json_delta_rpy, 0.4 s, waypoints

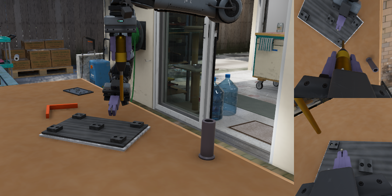R 252 158 84, 41 78 -48, 88 -47 0, 2. L 237 219 279, 0 1 -100, -97 26 1, 35. Base. Camera 517 1144 400, -36 -90 -26, -93 37 1

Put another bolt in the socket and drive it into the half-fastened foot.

{"right": {"position": {"x": -0.4, "y": -6.3, "z": 16.0}, "rotation": {"roll": 6.7, "pitch": -3.6, "yaw": -0.1}, "grip": 0.00}, "left": {"position": {"x": -12.2, "y": -36.1, "z": -2.0}, "rotation": {"roll": -0.2, "pitch": 0.1, "yaw": 2.3}, "grip": 0.27}, "base": {"forward": 0.1, "left": -0.6, "turn_left": 0.0}}
